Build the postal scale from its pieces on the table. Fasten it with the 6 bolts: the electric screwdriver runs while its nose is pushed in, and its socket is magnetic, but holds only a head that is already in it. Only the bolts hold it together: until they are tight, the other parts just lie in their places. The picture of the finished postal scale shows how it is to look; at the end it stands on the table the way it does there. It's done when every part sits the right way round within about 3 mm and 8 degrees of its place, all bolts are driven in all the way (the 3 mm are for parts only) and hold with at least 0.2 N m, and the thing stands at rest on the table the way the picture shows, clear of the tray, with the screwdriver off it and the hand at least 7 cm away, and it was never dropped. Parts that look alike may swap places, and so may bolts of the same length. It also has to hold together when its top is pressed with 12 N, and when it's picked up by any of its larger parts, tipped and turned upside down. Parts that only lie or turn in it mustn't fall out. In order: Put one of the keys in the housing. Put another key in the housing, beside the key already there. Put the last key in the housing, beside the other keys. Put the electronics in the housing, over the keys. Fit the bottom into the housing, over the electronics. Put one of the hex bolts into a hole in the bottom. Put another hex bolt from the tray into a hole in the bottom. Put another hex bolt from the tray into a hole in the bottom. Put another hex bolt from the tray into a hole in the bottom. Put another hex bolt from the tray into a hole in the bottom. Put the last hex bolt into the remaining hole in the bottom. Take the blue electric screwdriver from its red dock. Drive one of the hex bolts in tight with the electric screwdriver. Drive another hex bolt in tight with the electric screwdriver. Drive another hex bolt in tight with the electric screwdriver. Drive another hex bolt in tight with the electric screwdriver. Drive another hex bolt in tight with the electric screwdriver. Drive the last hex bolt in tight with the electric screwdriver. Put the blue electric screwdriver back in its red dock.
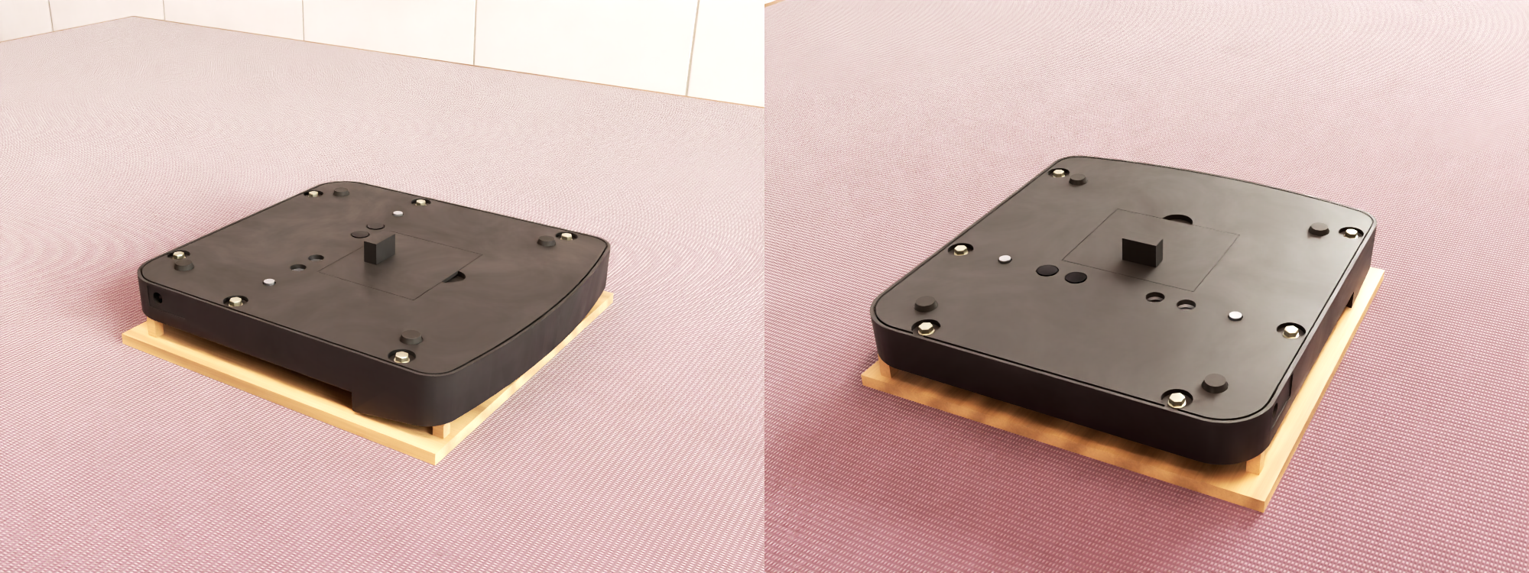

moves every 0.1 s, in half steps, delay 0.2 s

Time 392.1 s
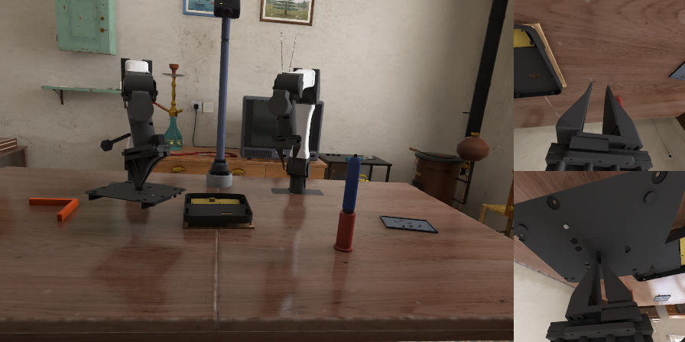C513 R432569475523596486520510598007 L529562519515597483599484496024

R646480551490472493500
R642482554488474493500
R634488557488474493500
R616502560492476494500
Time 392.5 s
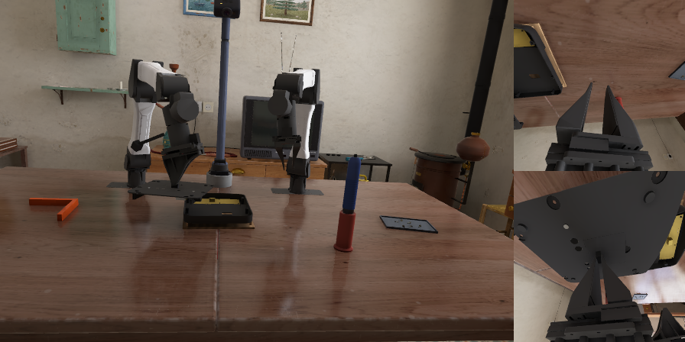C513 R453569485526596489503510599007 L529562519515597483599484496024

R598514556493480497500
R580518546493484497500
R561522536493488497500
R542524523495492498500
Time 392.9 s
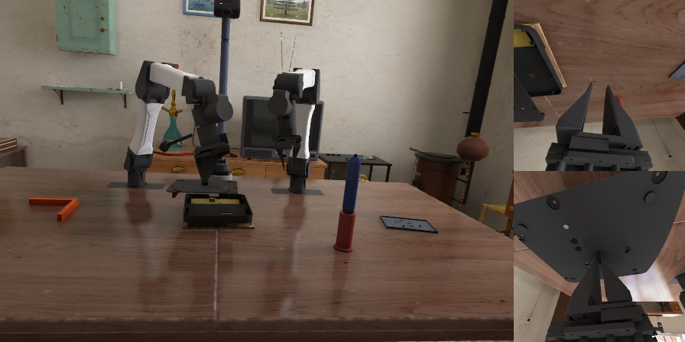C513 R469570496528596493488511599007 L529562519515597483599484496024

R527526514496496498500
R516522503
R511518496496502498500
hold
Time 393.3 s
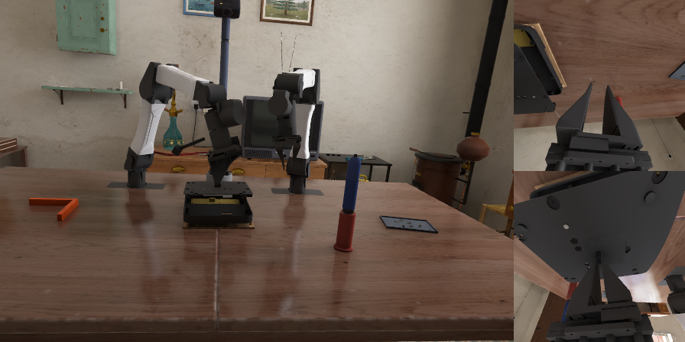C513 R475573502529596494482511598007 L529562519515597483599484496024

hold
hold
hold
hold
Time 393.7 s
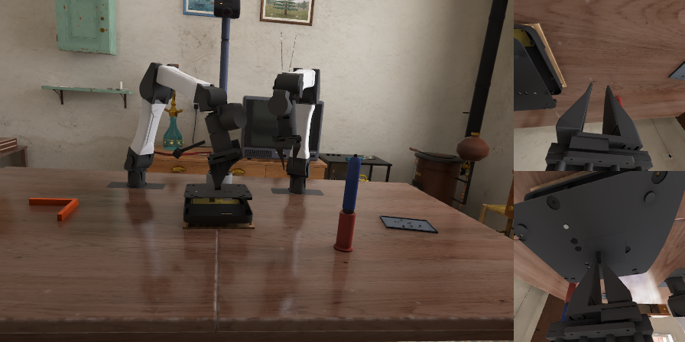C513 R475574502528596495483511598007 L529562519515597483599484496024

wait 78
R510506491496500500500
R510512491
R511518494500498500500
R517522497500496500500
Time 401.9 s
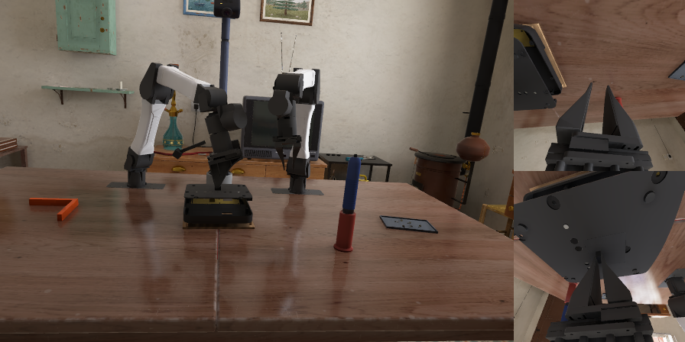C513 R474575502528596495483510598007 L529562519515597483599484497024

R514524493503496499500
R510522487502498496500
R506518485502498496500
R506514487502498495500
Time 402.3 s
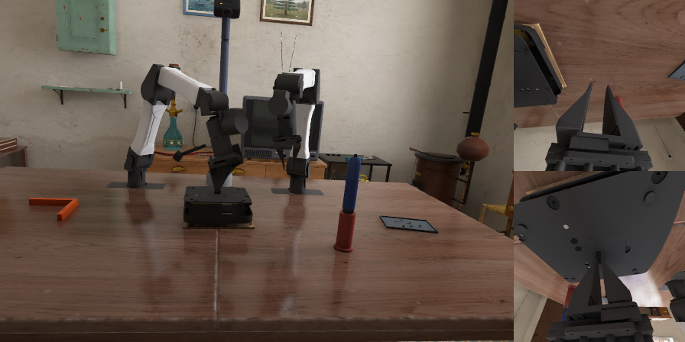C513 R474578502526597497482508598007 L529562519515597483599484497024

R505514489
R502516490
R503516493502498496500
R505514493
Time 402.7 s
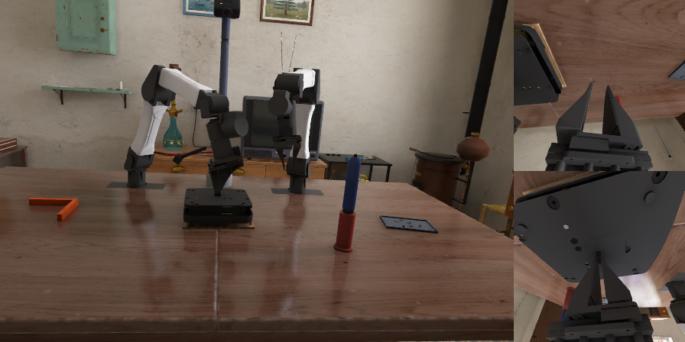C513 R474579501526596498482507598007 L529562519515597483599484497024

hold
hold
hold
hold
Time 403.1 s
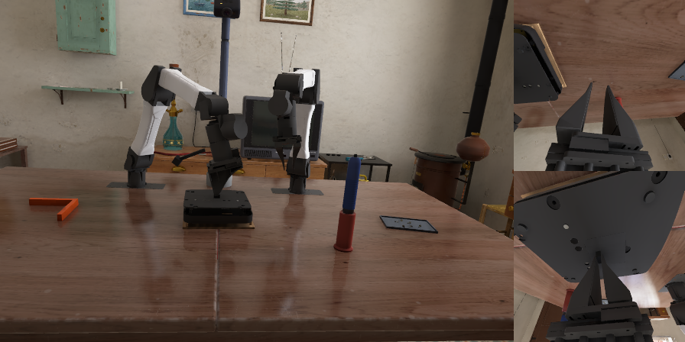C513 R474580501526596499482506598007 L529562519515597483599484497024

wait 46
R514500489499500493500
R517496486500502491500
R515500491503500493500
R511504496506498496500
R511506496
R511504496506496496500
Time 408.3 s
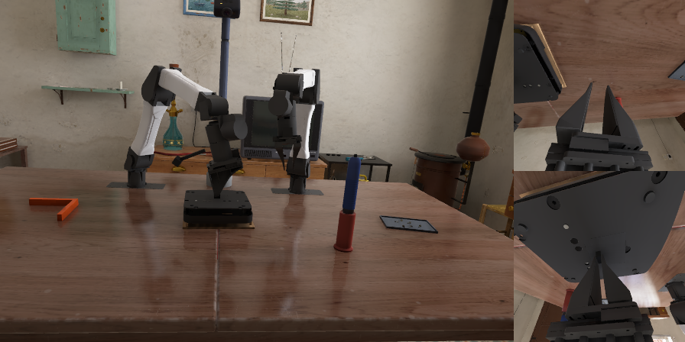C513 R474581501526596500482505598007 L529562519516597483599484497024

hold
R510496491504498495500
hold
R511494490502498495500
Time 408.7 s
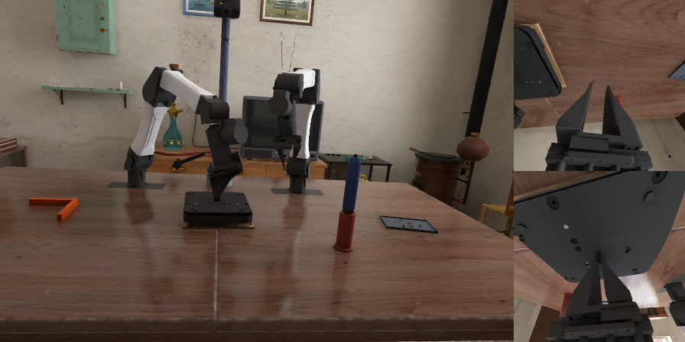C513 R474583502525597503481502598007 L529562519516597483599484497024

hold
hold
hold
hold
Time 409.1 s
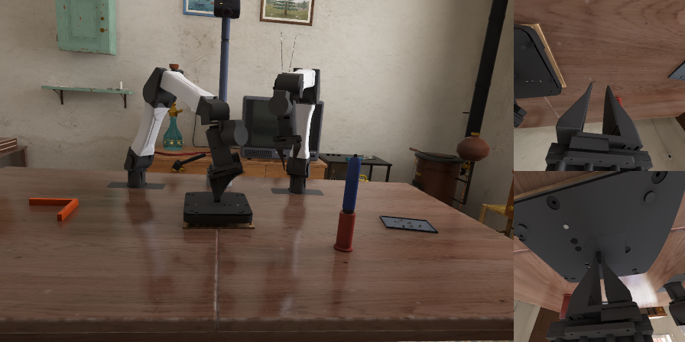C513 R474584502525597504481501598007 L529562519516597483599484497024

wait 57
R508494492502500496500
R499510497505500504500
R498522505508500508500
R515522511510494502500
R533520515510490493500
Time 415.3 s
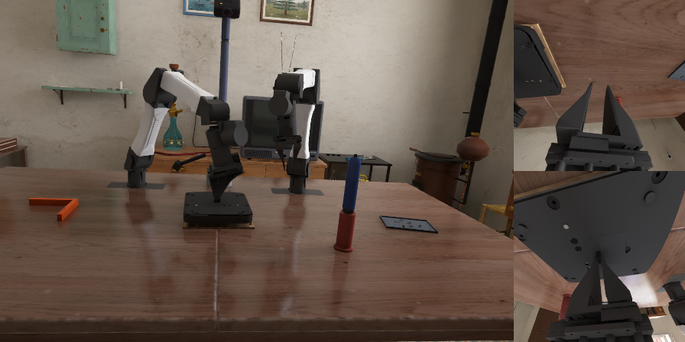C513 R474584502525597505481500598007 L529562519516597483599484497024

R542518510507488490500
R546516501502490486500
R542514484495496487500
R540512469490502487500
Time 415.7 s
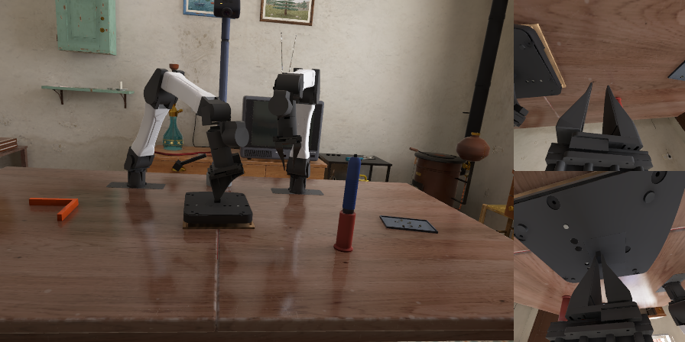C513 R475584503525597506480499598007 L529562519516597483599484497024

R531512459486500487500
R523512453485498489500
R509518454485502495500
R500522465487506499500
R500526476492500499500
R499524487495496498500
R496512498496500498500
R491506509500502500500
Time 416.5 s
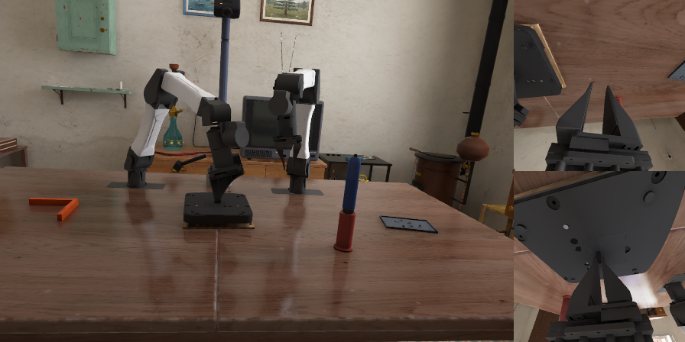C513 R474584502524597505481500598007 L529562519516597483599484497024

R489516524509498504500
R487524534516496509500
R486516531514500508500
R487508520508502506500
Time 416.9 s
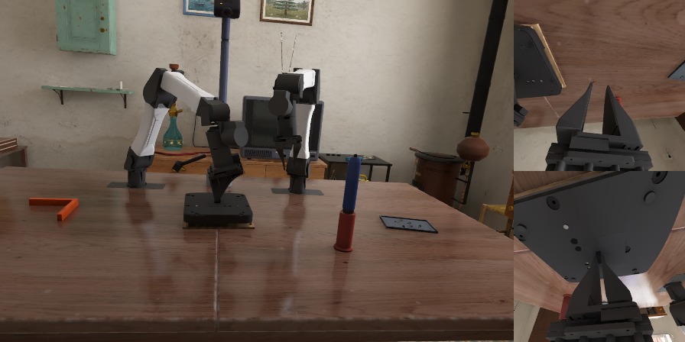C513 R475584502526597504481501598007 L529562519516597483599484497024

R492512499501500503500
R497516481494498499500
R494510489496500500500
R494502499497502501500
R498502499500502500500
R503502497503500499500
R504504495
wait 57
R501506498504500502500
R498514504508500506500
R491518511510500511500
R480512522511502514500
R473508527511502514500
R469506530511504514500
R482508527510504511500
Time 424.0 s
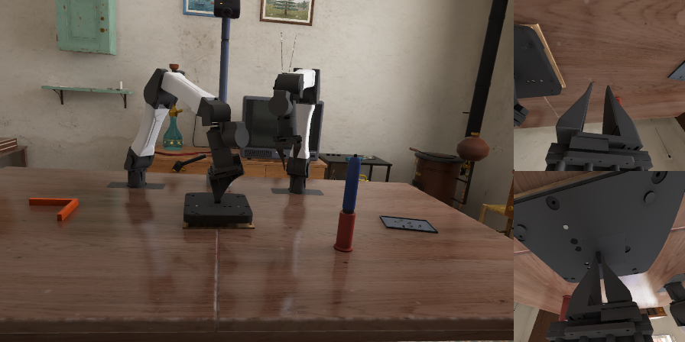C513 R475585502524597506481499598007 L529562519516597483599484497024

R512512518509496500500
R535514511507490490500
R543512506506488487500
R545510498502490486500
R541510481495498487500
R538508469490502487500
R531508459486500487500
R520508454484498491500
R507514455485504495500
R501520463487506499500
R500522476492500499500
R498520486495498498500
R495506498496502498500
R490504509500502500500
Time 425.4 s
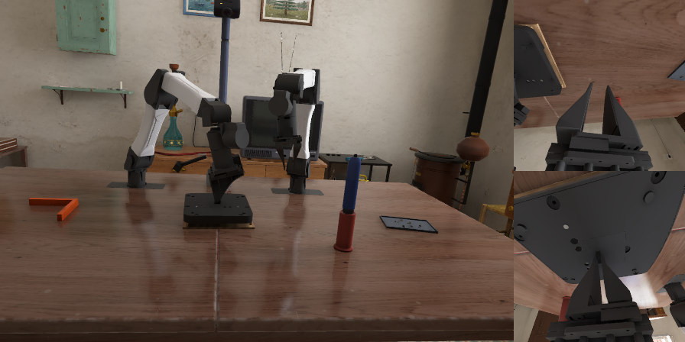C513 R474585502524597505481499598007 L529562519516597483599484497024

R489516526509498504500
R487520534515496506500
R489510530513500506500
R488504517507504505500
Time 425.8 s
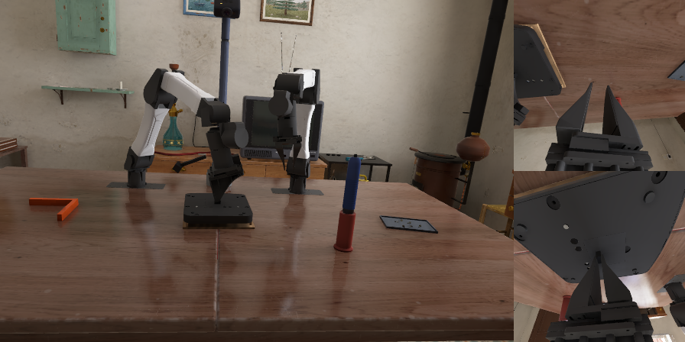C513 R475585502525597505481500598007 L529562519516597483599484497024

R496510494498500499500
R497510481493498497500
R495502491494502499500
R496498500498502499500
R501498498
R504498495503500499500
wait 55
R502498496501500498500
R501498498498500499514
R501498498498500499511
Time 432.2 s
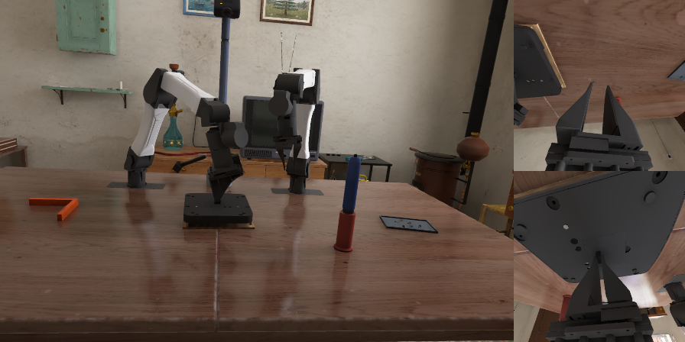C513 R475585502526597505481500598007 L529562519516597483599484497024

hold
hold
hold
hold
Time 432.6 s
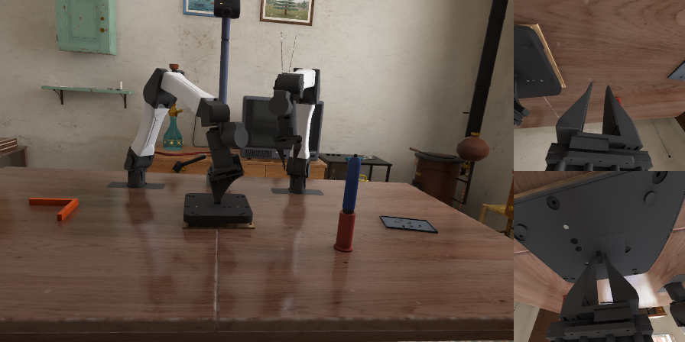C513 R475585502525597505481500598018 L530562519516597484599484497024

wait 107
R498490499 L506498496498500499503
R494472504500498500500 L508498477497498503500
R489454504 L520500459495492507497
R491438500498498499500 L541502442491484509500
R499428493495500496500 L565504428489476510496
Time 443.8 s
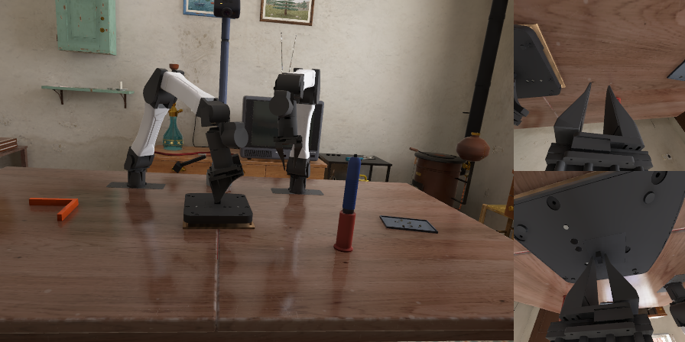C513 R474584503524597506481499598018 L531562518516597484599484499023

R503428488492500492500 L586504424489470510500
R502438490492500492500 L606504424490466509500
L620504426488464508500
L628506434488466508496
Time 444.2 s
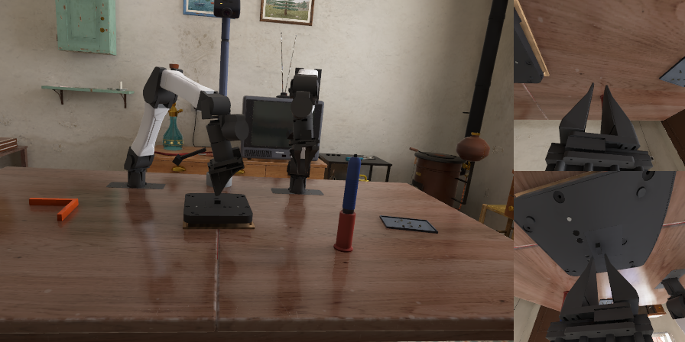C513 R475578501526596504481501598018 L542562510515597483598488515019

L629508446489466506500
R498474495 L633508456489468506500
L636508464487468505500
L638510474488470503500
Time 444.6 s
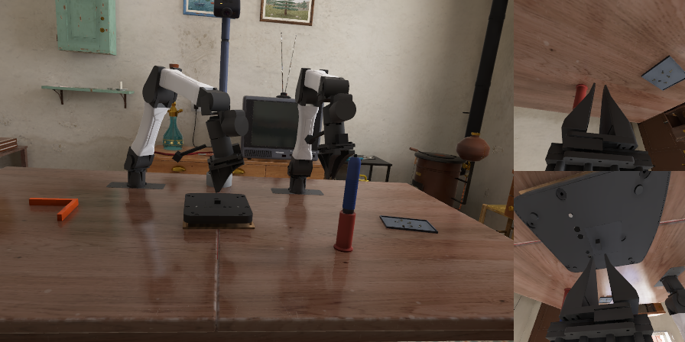C513 R474577502526597504481501598018 L562564503516597483593491536015

L637510482488470503500
L637510491488470501503
L638510500487470501500
L639510513487472499497
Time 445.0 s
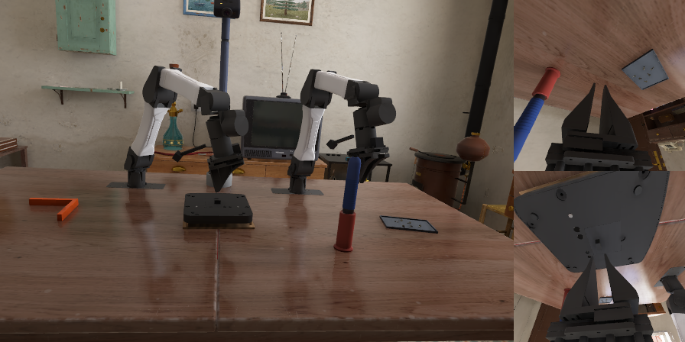C513 R474577502526597504481501598018 L582565502518597482585494553018

L638510524487472499500
L632510528489472500500
L620512529490474498500
L600512527492480499497
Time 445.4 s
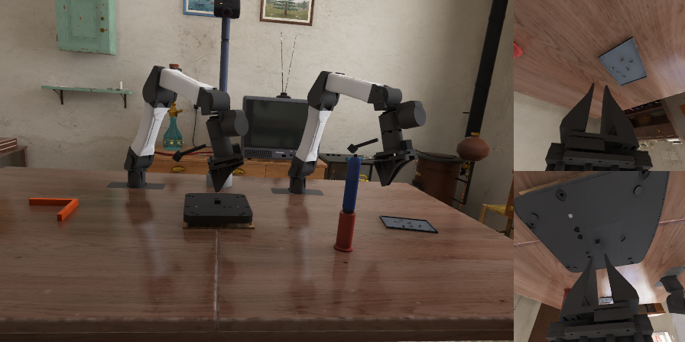C513 R474577502526597504481501598018 L602566506522596482574496567016

L574510520494486499500
L552508512496492500500
L533504499
hold
